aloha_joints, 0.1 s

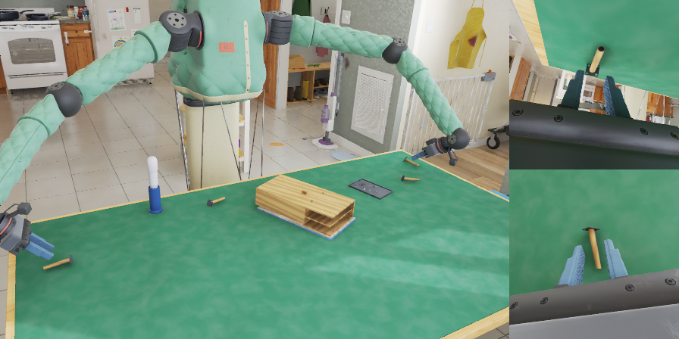R joints 47 61 -54 37 -61 92 -120, 711 -826 59, 6 67 -74, 100 -8 0, 30. L joints 77 62 -115 66 111 -103 12, 604 687 45, -75 -15 -64, 20 -98 0, 30. Torso joints 764. Base. Camera 1829 -773 766, -81 42 -42, 45 89 2
[1.338, 1.078, -2.004, 1.158, 1.939, -1.793, 0.207, 0.27, 0.818, 1.071, -0.948, 0.651, -1.065, 1.610, -2.088, 0.27, 0.764, 0.000, 0.000, 0.000]

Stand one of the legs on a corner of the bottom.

[1.333, 1.061, -2.034, 1.138, 1.955, -1.766, 0.193, 0.24, 0.818, 1.073, -0.948, 0.655, -1.064, 1.610, -2.085, 0.27, 0.763, 0.000, 0.000, 0.000]
